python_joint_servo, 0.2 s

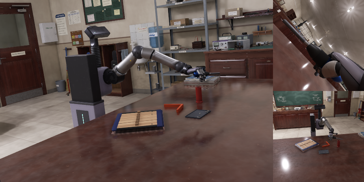R joints 2 132 110 74 59 41 -64, 124 -820 186, -22 -59 -78, -21 -75 63, 0, tips 12 46 99, 18 42 100, 4 31 100, -10 37 96. Torso joints 603. Base. Camera -1496 -1586 526, 76 61 -20, 60 -79 -11
arm.servo_j([0.028, 2.298, 1.918, 1.296, 1.023, 0.713, -1.112])
arm.gripper.move(0.000)
arm.move_thumb(0.012, 0.046, 0.099)
arm.move_index(0.018, 0.042, 0.100)
arm.move_middle(0.004, 0.031, 0.100)
arm.move_ring(-0.010, 0.037, 0.096)
torso.move(0.603)
base.move(0.000, 0.000, 0.000)

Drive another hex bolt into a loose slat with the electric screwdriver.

arm.servo_j([0.016, 2.279, 1.895, 1.259, 1.227, 0.857, -1.246])
arm.move_thumb(0.024, 0.067, 0.086)
arm.move_index(0.017, 0.031, 0.095)
arm.move_middle(0.004, 0.031, 0.101)
arm.move_ring(-0.009, 0.037, 0.095)
